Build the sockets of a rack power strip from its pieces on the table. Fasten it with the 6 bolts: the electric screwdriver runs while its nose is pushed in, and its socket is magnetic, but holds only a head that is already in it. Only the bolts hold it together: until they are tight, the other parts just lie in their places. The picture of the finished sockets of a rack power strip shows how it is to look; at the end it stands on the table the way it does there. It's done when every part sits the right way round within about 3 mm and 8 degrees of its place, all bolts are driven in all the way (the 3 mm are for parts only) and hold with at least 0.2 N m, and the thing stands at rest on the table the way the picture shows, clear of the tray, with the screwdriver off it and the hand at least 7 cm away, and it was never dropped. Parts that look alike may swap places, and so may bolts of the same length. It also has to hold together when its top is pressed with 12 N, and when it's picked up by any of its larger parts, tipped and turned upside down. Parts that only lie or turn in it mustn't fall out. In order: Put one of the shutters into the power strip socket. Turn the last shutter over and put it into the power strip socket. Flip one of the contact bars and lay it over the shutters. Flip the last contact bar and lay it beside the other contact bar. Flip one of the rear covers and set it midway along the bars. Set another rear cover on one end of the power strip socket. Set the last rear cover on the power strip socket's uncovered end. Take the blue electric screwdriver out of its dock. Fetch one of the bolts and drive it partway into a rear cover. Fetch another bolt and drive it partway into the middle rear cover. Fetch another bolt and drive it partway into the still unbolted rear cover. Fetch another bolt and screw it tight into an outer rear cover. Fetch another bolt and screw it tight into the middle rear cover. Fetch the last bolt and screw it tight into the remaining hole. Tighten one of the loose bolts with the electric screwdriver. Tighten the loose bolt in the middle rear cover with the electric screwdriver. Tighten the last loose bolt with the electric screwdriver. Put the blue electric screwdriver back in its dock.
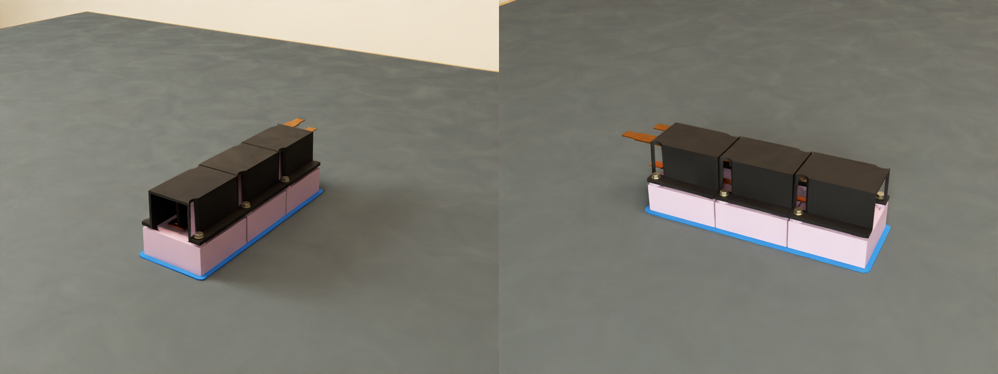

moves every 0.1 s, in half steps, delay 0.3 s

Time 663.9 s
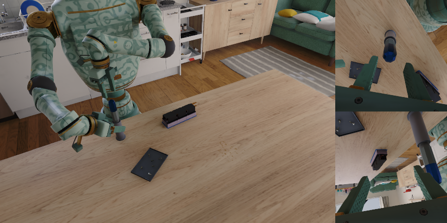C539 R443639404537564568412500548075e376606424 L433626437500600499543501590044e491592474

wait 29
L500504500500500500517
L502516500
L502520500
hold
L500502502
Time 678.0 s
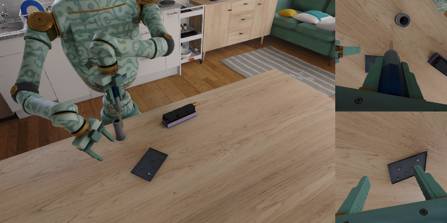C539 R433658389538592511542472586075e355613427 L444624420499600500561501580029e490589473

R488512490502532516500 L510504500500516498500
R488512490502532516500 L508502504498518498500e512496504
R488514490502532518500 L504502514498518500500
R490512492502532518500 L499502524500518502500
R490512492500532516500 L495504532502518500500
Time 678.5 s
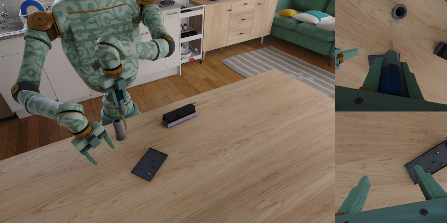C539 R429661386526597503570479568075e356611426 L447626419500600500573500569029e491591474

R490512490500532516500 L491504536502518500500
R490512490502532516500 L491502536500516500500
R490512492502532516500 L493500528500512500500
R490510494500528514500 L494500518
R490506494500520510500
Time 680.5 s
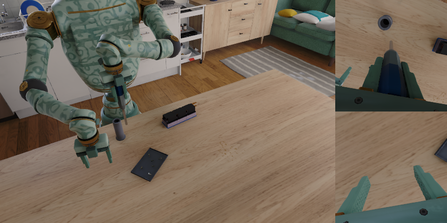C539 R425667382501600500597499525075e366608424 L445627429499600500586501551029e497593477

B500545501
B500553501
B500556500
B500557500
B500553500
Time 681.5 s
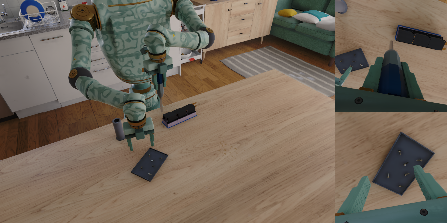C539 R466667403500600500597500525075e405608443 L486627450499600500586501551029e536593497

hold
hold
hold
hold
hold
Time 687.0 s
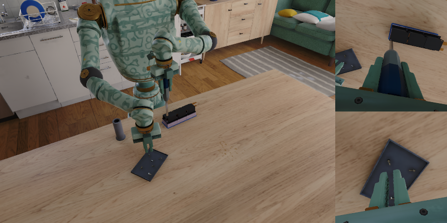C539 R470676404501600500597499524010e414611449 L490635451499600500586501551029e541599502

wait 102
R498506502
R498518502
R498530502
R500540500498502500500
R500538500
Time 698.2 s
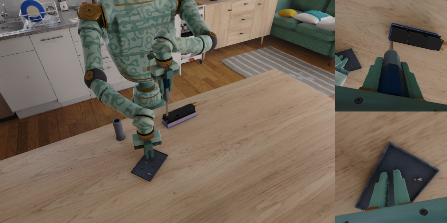C539 R469687404500600500597500523010e417614451 L490635451499600500586501551029e541599502

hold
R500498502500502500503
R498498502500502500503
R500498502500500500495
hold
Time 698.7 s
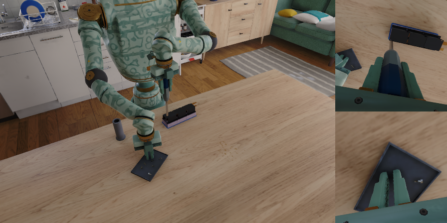C539 R469688404500600500597500523010e418614451 L490635451499600500586501551029e541599502

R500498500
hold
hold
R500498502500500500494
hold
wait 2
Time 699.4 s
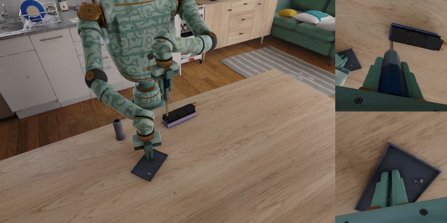C539 R469687404500600500597500523006e418614451 L490635451499600500586501551029e541599502

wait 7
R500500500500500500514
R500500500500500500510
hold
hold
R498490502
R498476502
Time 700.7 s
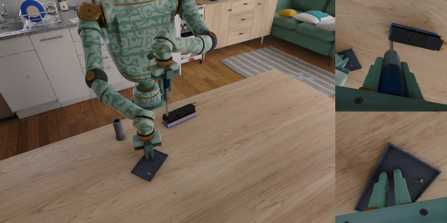C539 R469688404500600500597500523010e418614451 L490635451499600500586501551029e541599502

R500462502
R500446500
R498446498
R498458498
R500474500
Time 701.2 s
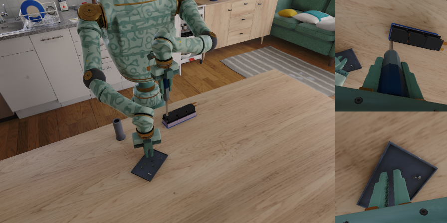C539 R469683404500600500597500523010e416613450 L490635451499600500586501551029e541599502

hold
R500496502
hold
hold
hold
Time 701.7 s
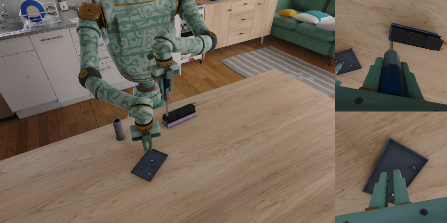C539 R469674404500600500597500523010e413611448 L490635451499600500586501551029e541599502

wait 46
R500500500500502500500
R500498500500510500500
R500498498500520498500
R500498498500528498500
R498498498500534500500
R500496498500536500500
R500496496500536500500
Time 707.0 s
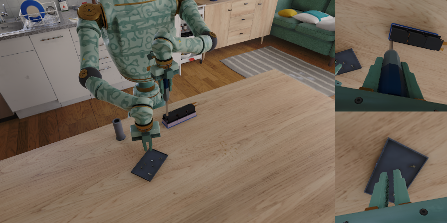C539 R469674404500600500598500518010e413611448 L490635451499600500586501551029e541599502

R498496496500536500500
R498498496500536500500
R498498496500536500500
R498498496500536500500
R498498496500536500500
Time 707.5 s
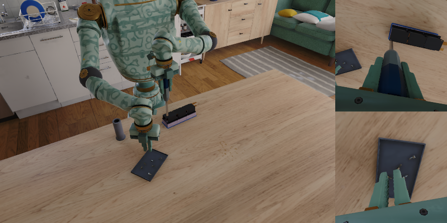C539 R469673403501600500598499482010e414611448 L490635451499600500586501551029e541599502

R500498498498536500500
R500496498498536500500
R500496496500536500500
R500496496500536500500
R500498496500536500500
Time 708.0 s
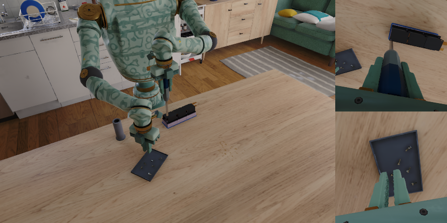C539 R469673402501600500587499450010e415610448 L490635451499600500586501551029e541599502

R498498496500536500500
R500498496500536500500
R500498496500534500500e502492496
R500498496500536500500
R498498496500536500500
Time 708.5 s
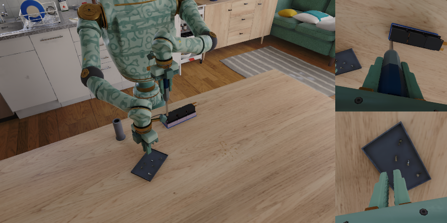C539 R469673401500600500565500424010e416610448 L490635451499600500586501551029e541599502

R500498498500536500500
R500498498500536500500
R500504498500532500500
R500516500498520500500
R500522502498508500500
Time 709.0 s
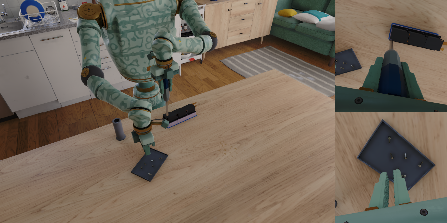C539 R470673400500600500535500406010e417609448 L490635451499600500586501551029e541599502

R498514502500502500500
hold
hold
hold
hold
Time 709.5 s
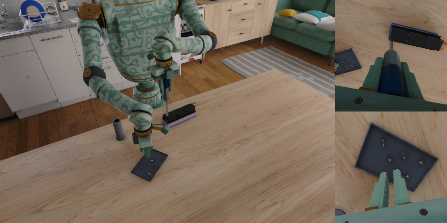C539 R470676399500600500520500402010e418610448 L490635451499600500586501551029e541599502

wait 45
R502498500500492500500
R502498500500482498500
R502498502500472498500
R500498502500466498500
R502496500500464498500
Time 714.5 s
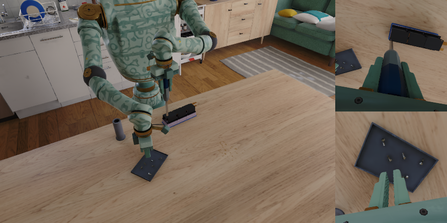C539 R470676399500600500524500403010e418610448 L490635451499600500586501551029e541599502

R502496500500464498500
R502498502500464496500
R502498502500462496500
R502496502498462498500
R502496502498464498500
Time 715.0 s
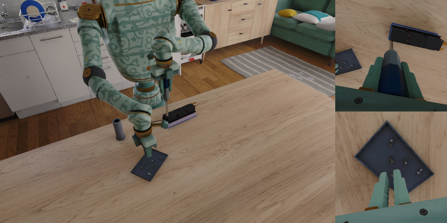C539 R470676399502600500553499416010e418610448 L490635451499600500586501551029e541599502

R502498502500464498500
R502496500500462498500
R502496502500464498500
R502498502498464498500
R502498502498464496500
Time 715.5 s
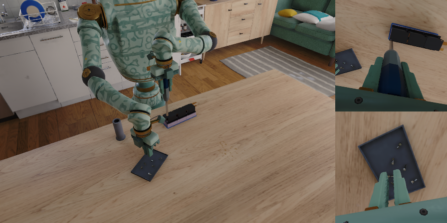C539 R471675399505600501579497439010e417610448 L490635451499600500586501551029e541599502

R502498502500464496500
R502496502500462498500
R502496502498462498500
R502496502498464496500
R502498502498464496500
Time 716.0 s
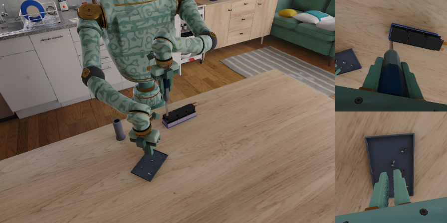C539 R471675399507600502595494470010e417610448 L490635451499600500586501551029e541599502

R502498502498464496500
R502498502498464496500
R502496502498464498500
R504496502496464498500
R504496502496464496500
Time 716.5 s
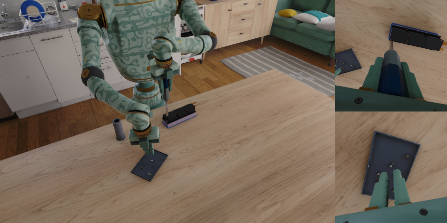C539 R471675399509600503599491505010e416610448 L490635451499600500586501551029e541599502

R500496502498462496500
R502496502498462496500
R504496502496464496500
R504498502496464496500
R502498502496464496500
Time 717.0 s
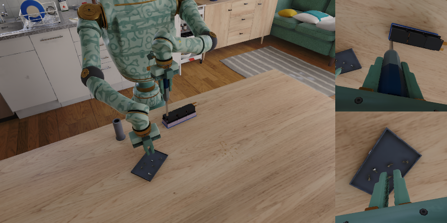C539 R472674399511599504591488539010e416610448 L490635451499600500586501551029e541599502

R502496502496464496500
R502496502496464496500
R502498502496464496500e500492496
R502498502496464496500
R502496502496464496500
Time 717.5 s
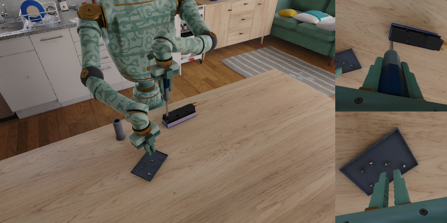C539 R473673399514599504572487568010e416610448 L490635451499600500586501551029e541599502

R502498504496464496500
R502496502496462496500
R502496502496462496500
R502496502494464496500
R502498502494464496500
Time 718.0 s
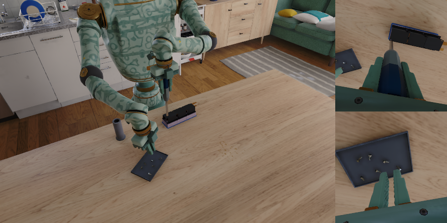C539 R474673399516599506544488589010e415609448 L490635451499600500586501551029e540599502

R502498500496464496500
R502496502496464496500
R502496502494464496500
R500498502494464494500
R502498502494464494500
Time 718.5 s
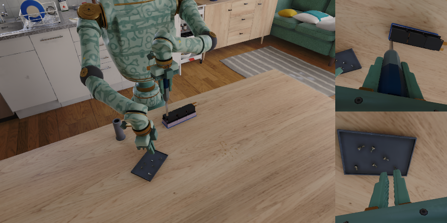C539 R475673399517598507511491599010e416609448 L490635451499600500586501551029e540599502

R502498502494464496500
R502498502494464496500
R502500502496466496500
R502512502498478496500
R502522502498490498500
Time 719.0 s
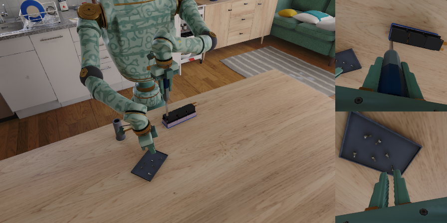C539 R476672399519598508477497597010e415609448 L490635451499600500586501551029e540599502

R500518502498496500500
hold
hold
hold
hold
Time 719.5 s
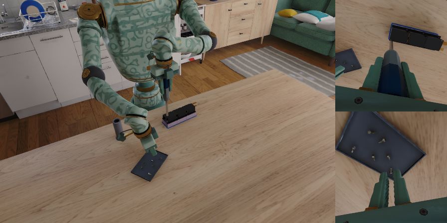C539 R476676400520598509462500593010e417610449 L490635451499600500586501551029e540599502

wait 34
R500504502
R500516502
R500528500
R500540500
R500540502500502500500
R498530502
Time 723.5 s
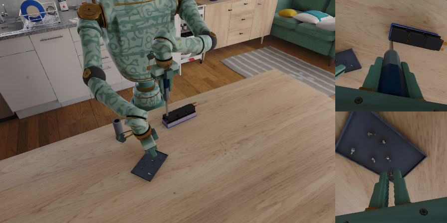C539 R476678400520598508462500593010e418610449 L490635451499600500586501551029e540599502

R498518500
R500508500
R502502500
hold
R500500502
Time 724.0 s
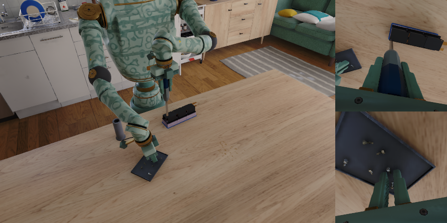C539 R476687400520598509463499593010e423611451 L490635451499600500586501551029e540599502

R500500502500500500503
hold
R500498500500500500495
R498498500500500500494
hold
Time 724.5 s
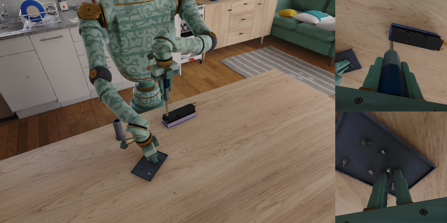C539 R476687400520598509463499593013e423611451 L490635451499600500586501551029e540599502

R500498502
R500498502500500500495
hold
hold
hold
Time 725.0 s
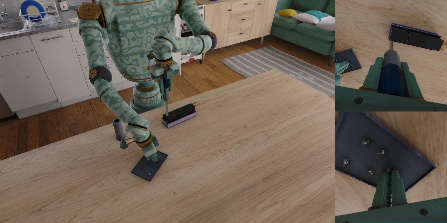C539 R476687399520598509463499593004e423611451 L490635451499600500586501551029e540599502

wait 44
R500492500 L502494500500502500500
R500476500 L504486498500504500500
R500458506496498500500 L506476498500508500500
R498444522492494500500 L508466498500512500500
R495448542486488500500 L508460498500514500500
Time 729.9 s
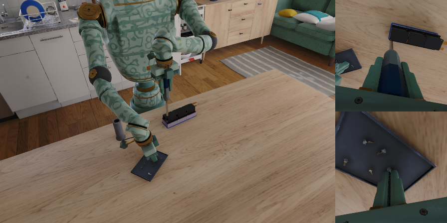C539 R476686399520598509463499593002e423611451 L490635451499600500586501551029e541599502

R495470560480480500500e418520506 L508458496500514500500
R496488572474476499500 L510460496500516500500e514462492
R498494576474476499500 L510466496500516500500
R500492576474476501500 L508468496500514500500
R502492570472476503500 L506474498500514500500
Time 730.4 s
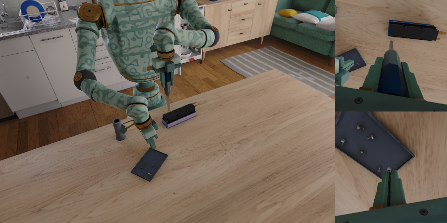C539 R476675409519598497453512588002e406615451 L492626450499600500592501540029e542593500

R503494562472476503500 L508478496498514500500e506478498
R507496552472478505500 L508484496500514500500
R511494546472478507500 L508484496500514500500
R513492542472478509500 L508486496500514500500
R515492538472478509500 L508486496500514500500
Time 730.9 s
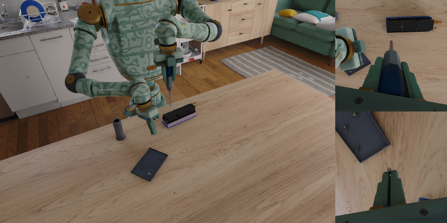C539 R476673427521595476435532569002e393619455 L494619449499600500596501527029e545586499

R517492536470480509500 L508488496500516500500
R517492536470480511500 L506492494498516500500e502492498
R515492534472480511500 L506494496498514500500
R515490534472482513500 L508496496500514500500
R515490534472482513500 L508500496500514500500e502494500
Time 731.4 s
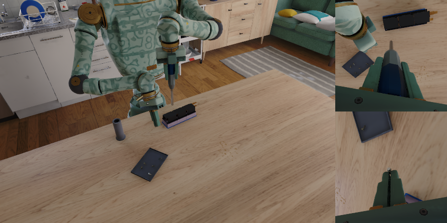C539 R480671438521587455421542545002e395623459 L496616447499600500599501513029e545584499

R517490536470482515500 L508506496500514500500
R517490534470484515500 L510508494500514500500
R517492530472484517500 L508510496500514500500
R519492526472484519500 L508512496500516500500
R522492521472486519500 L508514498500514498500
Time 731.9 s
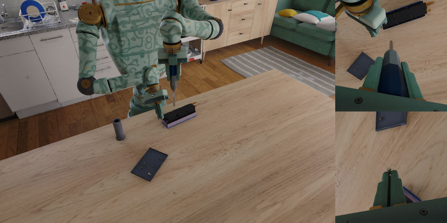C539 R484668447520575437410540519002e402628462 L498617446499600500600501500029e546583499

R526490515470488519500 L508518498498512498500e502514504
R530488509470488519500 L504518498498510500500
R530488505472488519500 L502512498500506500500e502504502
R532490501472490521500 L500506498
R534490497472490521500 L500502500
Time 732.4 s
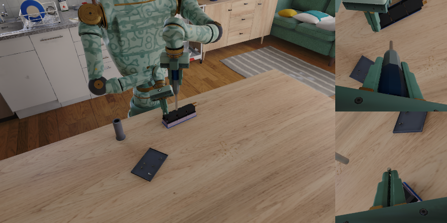C539 R491666453518559421403526497002e412632468 L500622445500600500599500487029e545587500

R536492489474490521500
R533502475478492518500
R525508467484494512500
R515510468
R505508476e510482482
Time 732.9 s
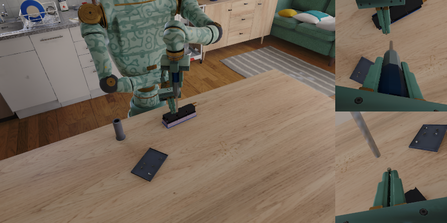C539 R500665452516541410401504484002e424631470 L501624445500600500599501485029e545588500

R502504490
hold
hold
hold
hold
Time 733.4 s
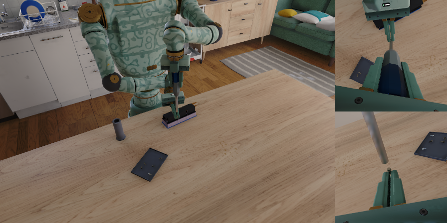C539 R503667445517537409402500482002e429627467 L501624445499600500599501485029e545588500

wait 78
L500502498
L502512496
L502518496
L500518496
L498514498
L498508500
L500502502
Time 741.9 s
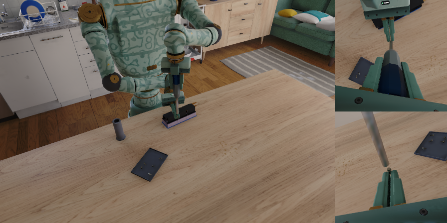C539 R503667445517537409402500482002e429627467 L501626444499600500599501485029e545591500

hold
hold
R498498500 L500498500
hold
hold
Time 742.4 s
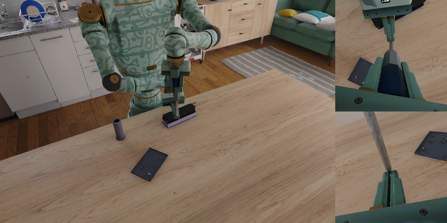C539 R503667446517538409402500482002e429627467 L501629443499600500599501485029e544593501

hold
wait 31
L500498500500496498500
L500498500500488498500
L500500500500482498500
L500500502500482500500
